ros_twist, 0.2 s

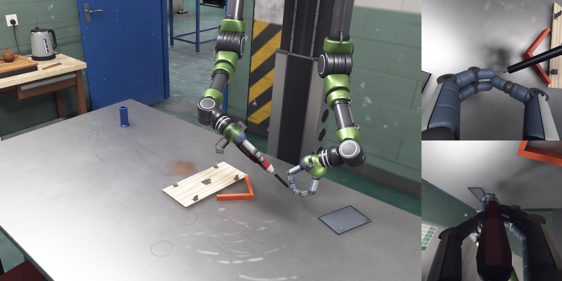R 436 162 177, -38 63 -67, -57 -73 -37, 19, tips 0 -18 145, 12 19 146, -12 17 145. L 369 272 56, 47 -30 -83, -6 -95 31, 0, tips 0 6 128, 12 -4 130, -12 -5 130. Base. Camera 1408 800 836, -67 -59 -46, -67 75 2

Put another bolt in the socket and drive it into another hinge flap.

right_twist: {linear: {x: -0.021, y: -0.102, z: 0.029}, angular: {x: -0.23, y: -0.19, z: 0.09}}
right_gripper: {position: 0.004}
right_thumb: {thumb_x: 0.000, thumb_y: 0.000, thumb_z: 0.000}
right_index: {index_x: 0.000, index_y: 0.000, index_z: 0.000}
right_middle: {middle_x: 0.000, middle_y: 0.000, middle_z: 0.000}
left_twist: {linear: {x: -0.046, y: 0.117, z: -0.026}, angular: {x: 0.06, y: 0.29, z: 0.33}}
left_gripper: {position: 0.009}
left_thumb: {thumb_x: 0.000, thumb_y: 0.021, thumb_z: 0.003}
left_index: {index_x: 0.000, index_y: -0.015, index_z: 0.002}
left_middle: {middle_x: 0.000, middle_y: -0.019, middle_z: 0.003}
cmd_vel: {linear: {x: 0.000, y: 0.000}, angular: {z: 0.00}}
